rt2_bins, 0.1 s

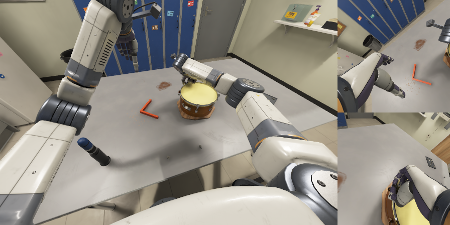R 731 -342 113, 20 6 -98, 23 -97 -1, 1, tips 18 33 107, 19 56 108, 6 43 68, -9 41 61, -21 41 55. L 621 -27 346, 0 0 -100, -100 0 0, 96, tips 15 12 123, 21 -106 124, 4 -106 125, -13 -107 122, -28 -104 102. Base. Head -17 48. Camera 126 -23 556, 64 -20 -74, -30 -95 0

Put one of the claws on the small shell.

0 128 128 127 128 128 128 255 128 128 128 128 128 128 128 128 128 128 128 128 128 128 128 128 128 128 128 128 128 0 128 128 128 128 128 128 128 128 128 128 128 128 128 128 128 128 128 128 128 128
